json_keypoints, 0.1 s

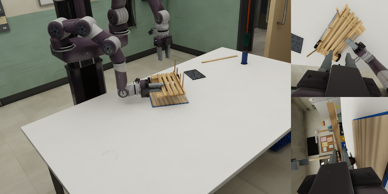R 434 196 83, 54 84 0, 0 0 -100, 16. L 420 240 248, 1 -1 -100, -7 -100 0, 42. Base. Camera 1560 -728 794, -72 51 -47, 61 79 -8
{"right": {"points": [369.5, 94.6, 82.9, 434.0, 195.9, 100.7, 434.0, 195.9, 64.7]}, "left": {"points": [418.6, 240.3, 368.2, 417.7, 208.7, 248.3, 421.8, 270.7, 248.1]}, "base": [0.0, 0.0, 0.000]}

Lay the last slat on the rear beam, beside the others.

{"right": {"points": [365.0, 88.0, 82.7, 429.5, 189.3, 100.6, 429.4, 189.3, 64.6]}, "left": {"points": [395.3, 284.0, 354.4, 398.0, 253.0, 234.4, 393.9, 315.0, 234.4]}, "base": [-0.1, -0.1, 0.000]}
